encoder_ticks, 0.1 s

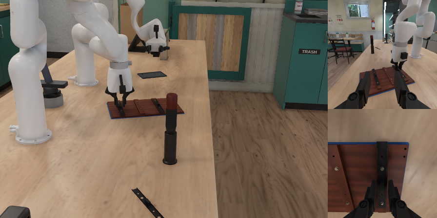R joints 8 6 39 146 -7 30 124, 320 -39 50, 0 1 -100, -95 -33 0, 22. L joints -61 21 33 132 59 96 31, 430 271 209, 1 -100 1, -100 -1 0, 45. Camera 629 -1479 593, -8 93 -37, 100 9 2
2141,2115,2493,3706,1969,2384,3460,22,1357,2287,2424,3551,2724,3140,2403,45

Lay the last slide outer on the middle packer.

2131,2059,2506,3706,2041,2426,3401,50,1357,2287,2424,3551,2724,3140,2403,45
